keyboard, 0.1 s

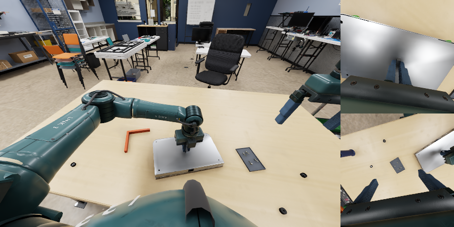R 366 218 218, 0 100 0, -98 0 17, 110. L 75 475 296, -2 100 2, 98 2 18, 10. Base. Head 10 41. Camera 531, 0 66 76, 100 0 0

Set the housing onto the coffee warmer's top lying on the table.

L> d1 f1 x10
